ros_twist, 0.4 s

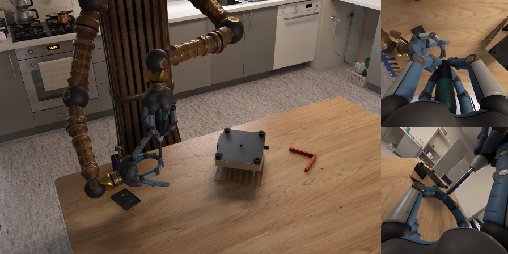R 662 -193 939, 1 99 15, 100 -1 0, 0, tips 0 -8 162, 137 0 164, -1 8 162, -137 0 164. L 663 -189 1075, -2 -4 -100, -66 75 -2, 25, tips 0 22 178, 23 -1 178, 0 -23 178, -22 -1 178. Base. Camera 1850 -609 1832, -78 36 -51, 44 90 -4

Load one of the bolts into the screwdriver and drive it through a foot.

right_twist: {linear: {x: 0.000, y: 0.000, z: 0.000}, angular: {x: 0.00, y: 0.00, z: 0.00}}
right_gripper: {position: 0.000}
right_thumb: {thumb_x: 0.000, thumb_y: 0.002, thumb_z: -0.003}
right_index: {index_x: -0.005, index_y: 0.000, index_z: 0.005}
right_middle: {middle_x: 0.001, middle_y: -0.007, middle_z: -0.005}
right_ring: {ring_x: 0.005, ring_y: 0.000, ring_z: 0.005}
left_twist: {linear: {x: 0.012, y: -0.004, z: -0.004}, angular: {x: -0.01, y: 0.05, z: -0.40}}
left_gripper: {position: 0.011}
left_thumb: {thumb_x: 0.000, thumb_y: 0.000, thumb_z: 0.000}
left_index: {index_x: 0.000, index_y: 0.000, index_z: 0.000}
left_middle: {middle_x: 0.000, middle_y: 0.000, middle_z: 0.000}
left_ring: {ring_x: 0.000, ring_y: 0.000, ring_z: 0.000}
cmd_vel: {linear: {x: 0.000, y: 0.000}, angular: {z: 0.000}}
